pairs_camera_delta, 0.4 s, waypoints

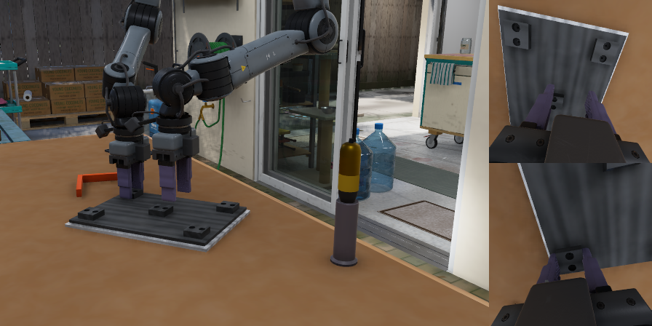R -265 64 1200, -1 97 26, -37 24 -90, 38. L -137 55 1033, 0 97 26, -37 24 -90, 52. Base. Camera 400, 1 -97 -26

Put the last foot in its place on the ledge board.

R: position x=+0 y=+3 z=+1 rotation rx=+0.0 ry=+0.0 rz=-0.1 grip=+15 | L: position x=+0 y=+0 z=+0 | base forward=+0 left=+0 turn_left=+0.0
